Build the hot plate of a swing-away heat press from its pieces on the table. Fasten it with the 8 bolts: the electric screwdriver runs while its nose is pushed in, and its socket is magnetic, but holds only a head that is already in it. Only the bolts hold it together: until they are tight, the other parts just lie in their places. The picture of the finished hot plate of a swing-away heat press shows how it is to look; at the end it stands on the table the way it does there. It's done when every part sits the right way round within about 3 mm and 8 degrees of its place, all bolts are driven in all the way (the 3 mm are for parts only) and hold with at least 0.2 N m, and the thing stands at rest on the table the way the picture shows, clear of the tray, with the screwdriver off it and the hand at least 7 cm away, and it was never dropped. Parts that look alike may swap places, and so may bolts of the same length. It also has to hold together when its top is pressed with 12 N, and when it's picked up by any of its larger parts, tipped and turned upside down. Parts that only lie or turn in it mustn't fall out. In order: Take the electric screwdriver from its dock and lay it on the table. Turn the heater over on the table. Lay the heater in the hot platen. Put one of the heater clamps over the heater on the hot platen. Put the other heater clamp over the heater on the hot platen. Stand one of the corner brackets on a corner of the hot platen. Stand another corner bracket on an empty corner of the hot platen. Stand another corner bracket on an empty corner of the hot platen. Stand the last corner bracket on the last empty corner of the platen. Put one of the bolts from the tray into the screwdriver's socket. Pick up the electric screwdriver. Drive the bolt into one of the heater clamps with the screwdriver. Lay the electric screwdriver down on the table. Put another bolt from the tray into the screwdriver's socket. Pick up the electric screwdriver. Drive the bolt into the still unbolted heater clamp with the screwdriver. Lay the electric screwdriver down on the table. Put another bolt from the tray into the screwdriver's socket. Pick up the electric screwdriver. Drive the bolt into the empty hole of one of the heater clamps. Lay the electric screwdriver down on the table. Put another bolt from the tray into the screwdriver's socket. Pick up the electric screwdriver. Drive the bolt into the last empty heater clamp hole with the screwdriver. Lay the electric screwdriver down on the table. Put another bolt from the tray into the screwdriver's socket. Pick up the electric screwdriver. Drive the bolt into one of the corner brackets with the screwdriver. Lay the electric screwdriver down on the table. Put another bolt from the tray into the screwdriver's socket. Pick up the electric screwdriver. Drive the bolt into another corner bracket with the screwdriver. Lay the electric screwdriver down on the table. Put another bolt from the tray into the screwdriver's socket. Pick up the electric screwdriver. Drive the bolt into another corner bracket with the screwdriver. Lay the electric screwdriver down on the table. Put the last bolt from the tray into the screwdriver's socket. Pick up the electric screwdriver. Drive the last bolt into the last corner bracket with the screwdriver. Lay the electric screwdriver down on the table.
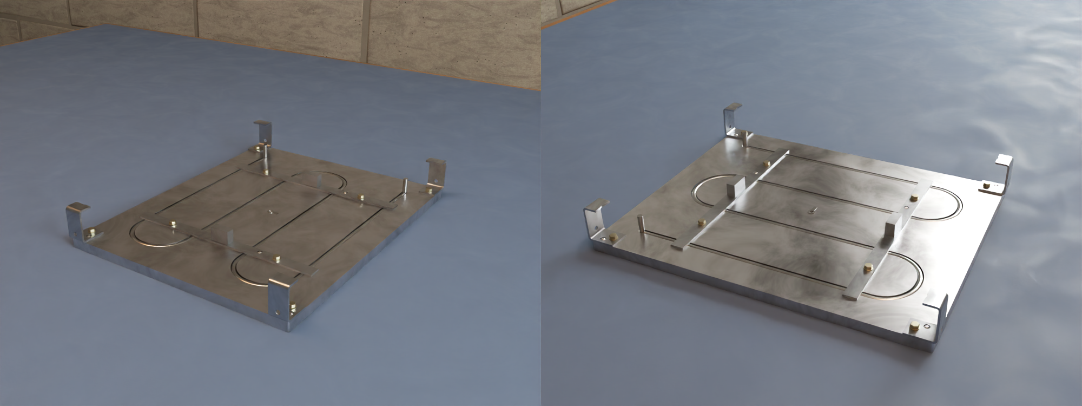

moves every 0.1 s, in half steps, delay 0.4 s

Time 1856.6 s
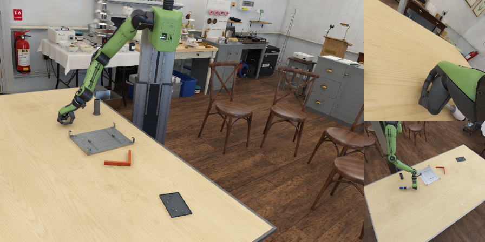C524 R362723683499600499402499482000t518538606i520551608m507544565r490542557e394635750

R490500498
R490500498
R490500498t499503499i500496498
R490498498500500502500
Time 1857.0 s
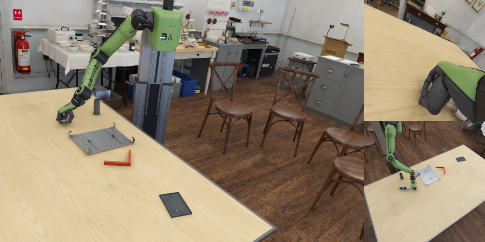C524 R360723683501600490402499482000t519538606i520551608m507544565r490542557e392633753

R490498498
R492498501i501496497
hold
hold
